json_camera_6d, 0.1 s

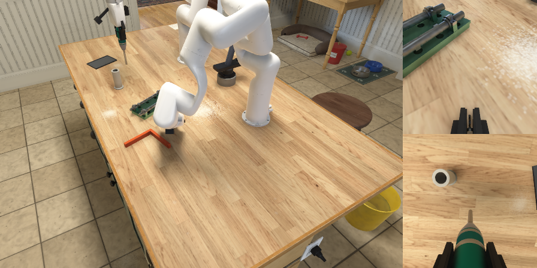R -395 -493 1368, 0 75 66, -57 -55 62, 37. L -121 -53 1195, 1 1 100, 100 1 -1, 6. Camera 771, 0 -76 -66
{"right": {"position": [-0.395, -0.493, 1.368], "rotation": [-0.824, 0.374, -0.426, -0.567, -0.546, 0.617], "gripper": 0.037}, "left": {"position": [-0.121, -0.053, 1.195], "rotation": [0.013, -1.000, 0.014, 1.000, 0.012, -0.011], "gripper": 0.006}}

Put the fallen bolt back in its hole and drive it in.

{"right": {"position": [-0.395, -0.494, 1.367], "rotation": [-0.824, 0.374, -0.426, -0.567, -0.546, 0.617], "gripper": 0.000}, "left": {"position": [-0.121, -0.057, 1.193], "rotation": [0.006, -1.000, 0.019, 1.000, 0.006, -0.011], "gripper": 0.000}}
